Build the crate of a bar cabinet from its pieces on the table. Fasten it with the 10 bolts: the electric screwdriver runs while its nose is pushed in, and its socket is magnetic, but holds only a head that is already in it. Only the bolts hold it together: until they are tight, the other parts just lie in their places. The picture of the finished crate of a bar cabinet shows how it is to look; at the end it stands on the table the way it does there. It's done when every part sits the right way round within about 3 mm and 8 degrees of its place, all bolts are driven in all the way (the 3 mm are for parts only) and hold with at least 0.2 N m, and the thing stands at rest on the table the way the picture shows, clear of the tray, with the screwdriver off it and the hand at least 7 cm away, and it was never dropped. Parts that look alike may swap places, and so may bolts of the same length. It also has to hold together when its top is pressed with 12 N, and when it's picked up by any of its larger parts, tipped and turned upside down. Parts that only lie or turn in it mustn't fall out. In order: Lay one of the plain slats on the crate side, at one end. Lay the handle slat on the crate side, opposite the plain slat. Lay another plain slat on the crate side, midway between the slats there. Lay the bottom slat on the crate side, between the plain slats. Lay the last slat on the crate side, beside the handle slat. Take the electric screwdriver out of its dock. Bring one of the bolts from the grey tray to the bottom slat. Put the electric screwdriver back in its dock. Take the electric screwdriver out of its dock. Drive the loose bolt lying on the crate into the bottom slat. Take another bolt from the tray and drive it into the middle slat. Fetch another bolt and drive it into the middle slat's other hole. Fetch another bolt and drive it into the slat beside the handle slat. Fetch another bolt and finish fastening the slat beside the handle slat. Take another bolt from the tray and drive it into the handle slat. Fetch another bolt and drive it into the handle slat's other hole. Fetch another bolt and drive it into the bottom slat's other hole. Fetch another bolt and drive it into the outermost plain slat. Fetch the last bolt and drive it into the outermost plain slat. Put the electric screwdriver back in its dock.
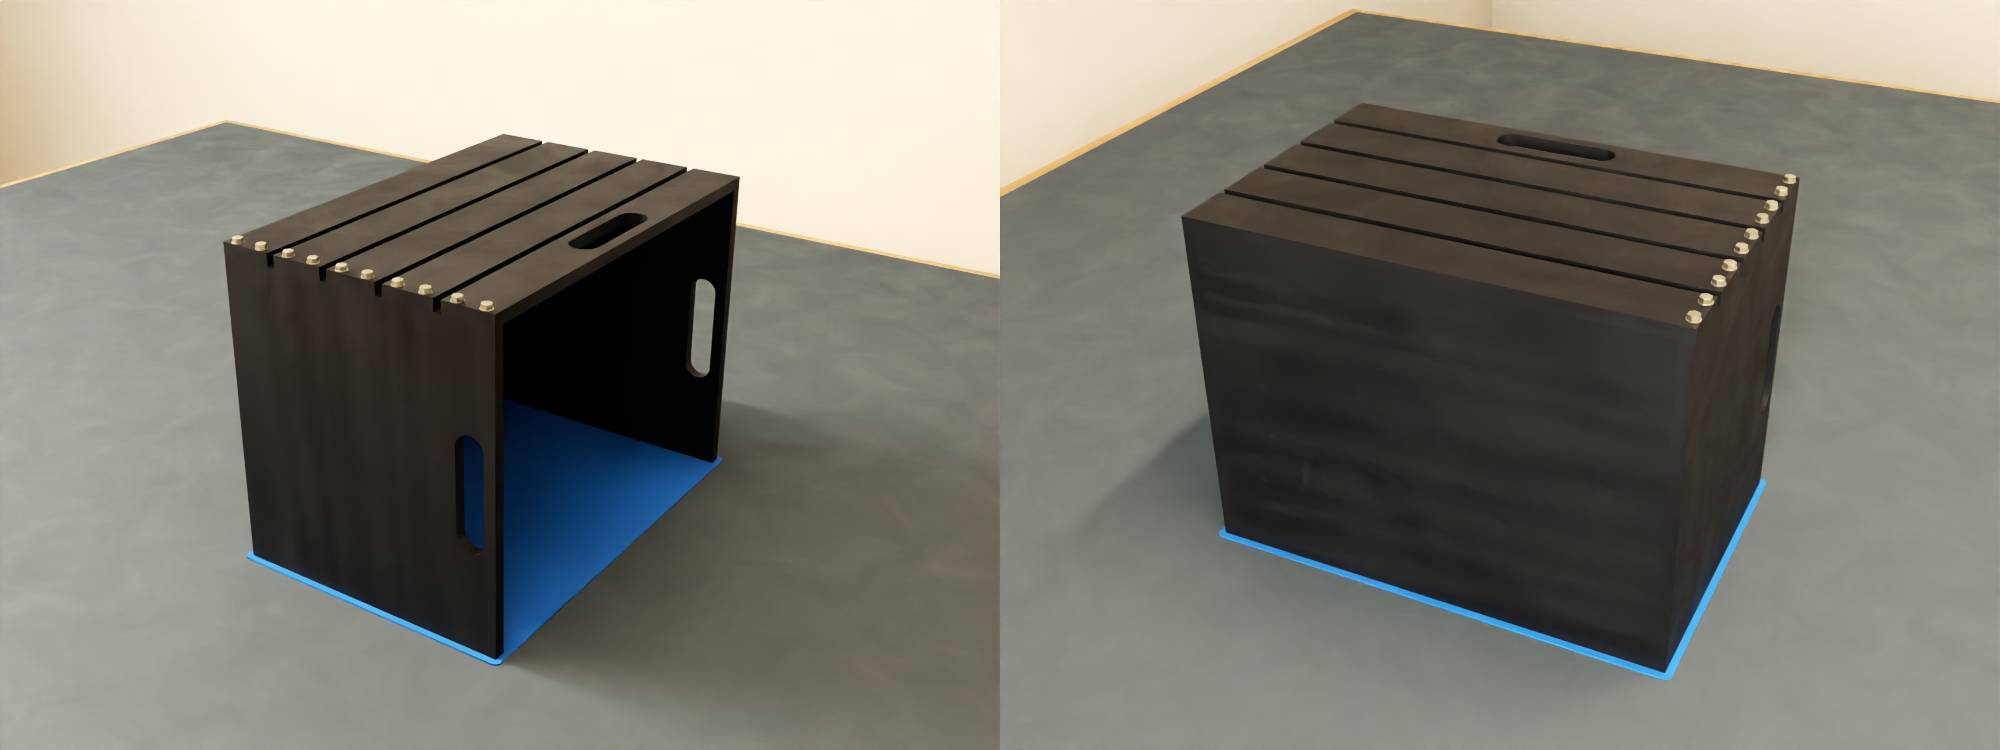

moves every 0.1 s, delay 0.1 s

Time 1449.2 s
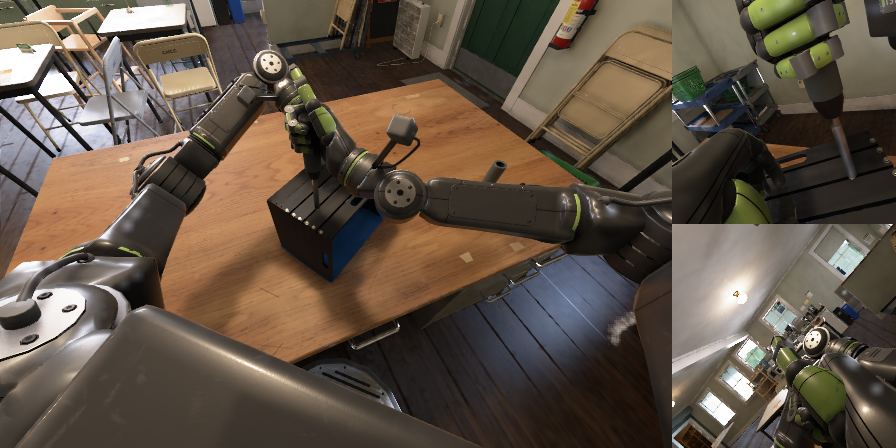C554 R475553337400491502504484599000t564595580i522534563m506532558r488529554l472542570e592559288 L496595357513593464412527539003t518466607i518440608m507457574r490460566l479461560e429579328

hold
hold
hold
hold
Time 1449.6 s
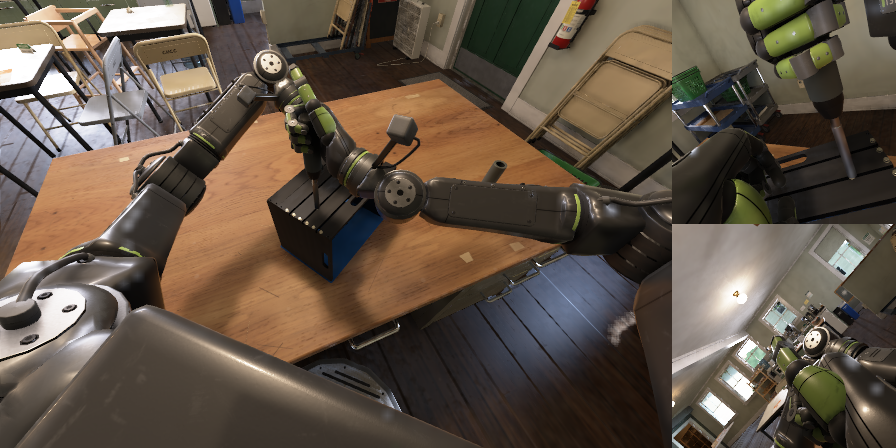C554 R475553337400491502504484599000t564595580i522534563m506532558r488529554l472542570e592559288 L496595357513593464412527539003t518466607i518440608m507457574r490460566l479461560e429579328

hold
hold
hold
hold
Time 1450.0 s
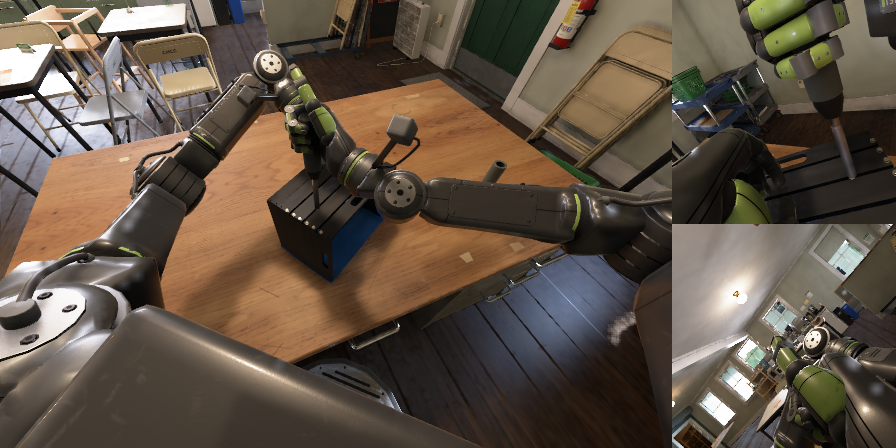C554 R475553337400491502504484599000t564595580i522534563m506532558r488529554l472542570e592559288 L496595357513593464412527539003t518466607i518440608m507457574r490460566l479461560e429579328

hold
hold
hold
hold
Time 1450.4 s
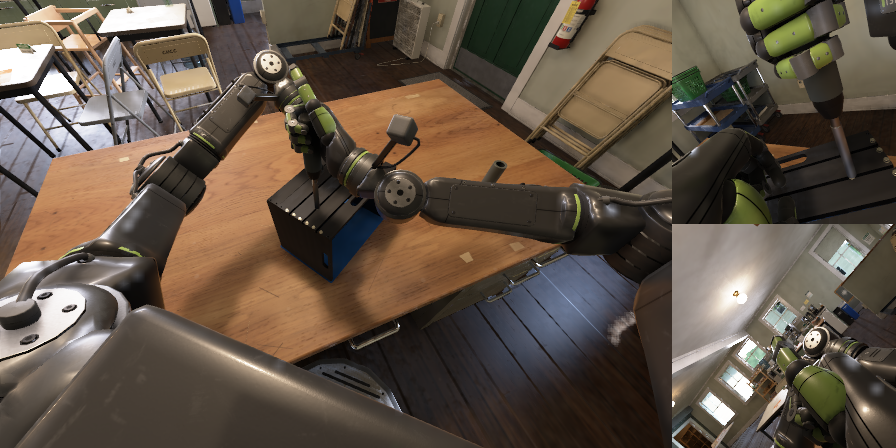C554 R475553337400491502504484599000t564595580i522534563m506532558r488529554l472542570e592559288 L496595357513593464412527539003t518466607i518440608m507457574r490460566l479461560e429579328

hold
hold
hold
hold
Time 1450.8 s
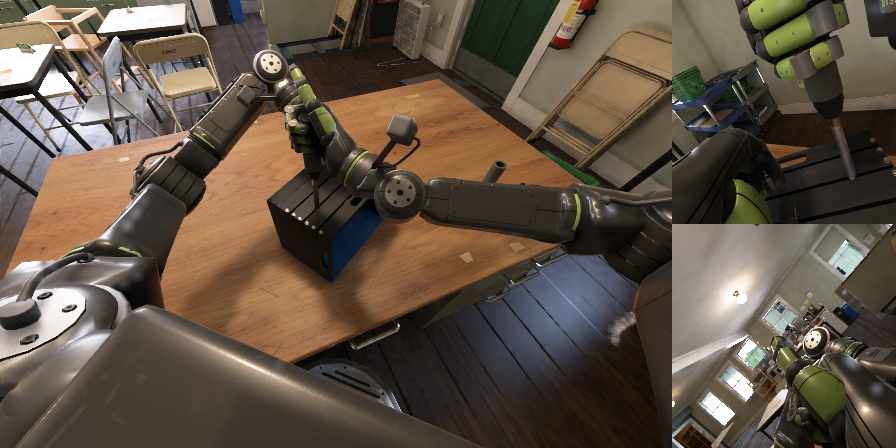C554 R475553337400491502504484599000t564595580i522534563m506532558r488529554l472542570e592559288 L496595357513593464412527539003t518466607i518440608m507457574r490460566l479461560e429579328

R501499499
R501497499
hold
R500496499
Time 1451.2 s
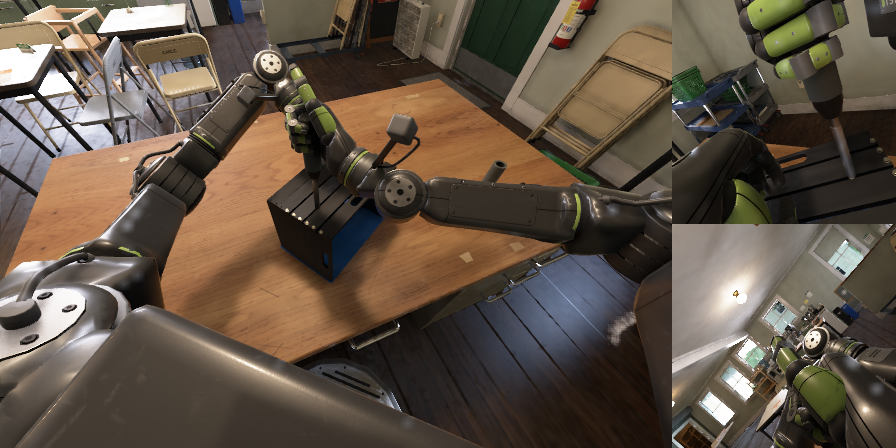C554 R475553338400491502504484599000t564595580i522534563m506532558r488529554l472542570e592558288 L496595357513593464412527539003t518466607i518440608m507457574r490460566l479461560e429579328

hold
hold
hold
R501499498
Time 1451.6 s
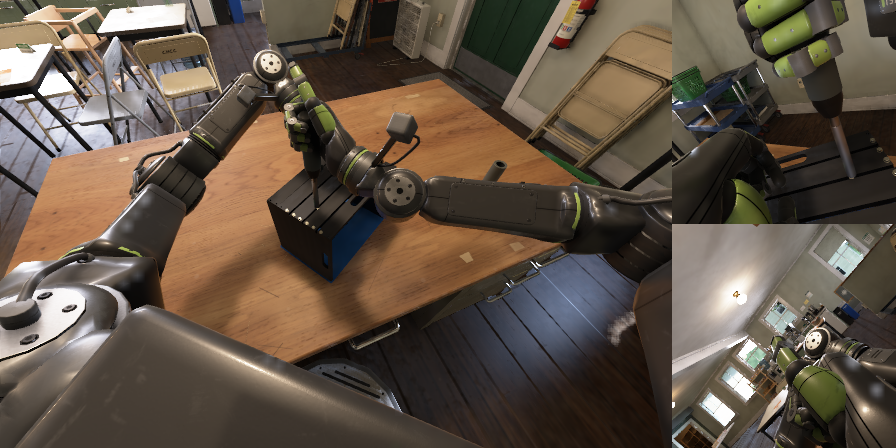C554 R475553338401490502504484599000t564595580i522534563m506532558r488529554l472542570e592558288 L496595356513593464412527539003t518466607i518440608m507457574r490460566l479461560e429579328

R501500499
R501501499
hold
hold
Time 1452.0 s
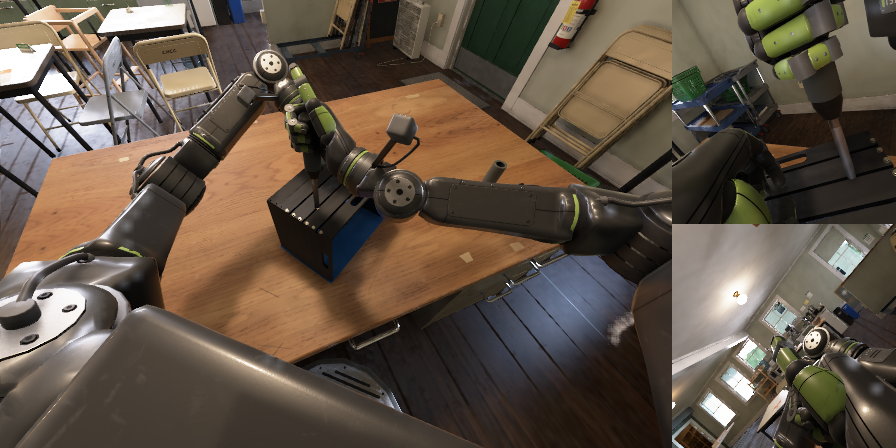C554 R475553338401490502504484599000t564595580i522534563m506532558r488529554l472542570e592559288 L496595356513593464412527539003t518466607i518440608m507457574r490460566l479461560e429579328

hold
hold
hold
hold
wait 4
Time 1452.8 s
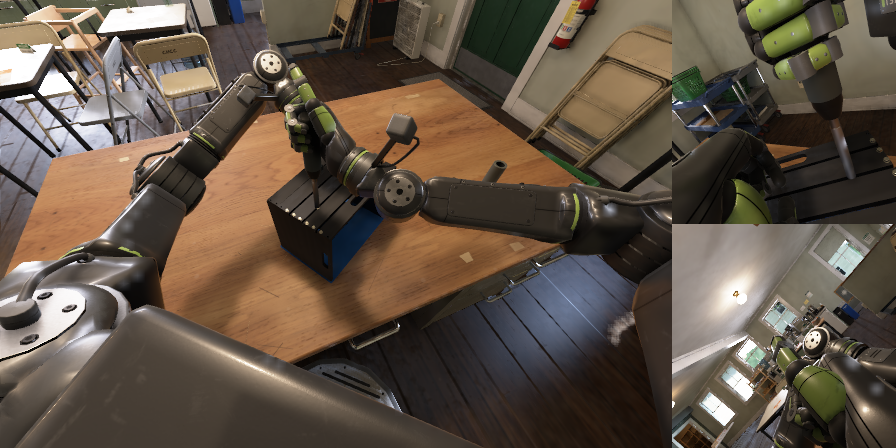C554 R475553338400491502504484599000t564595580i522534563m506532558r488529554l472542570e592559288 L496595357513593464412527539003t518466607i518440608m507457574r490460566l479461560e429579328

hold
hold
hold
hold
hold
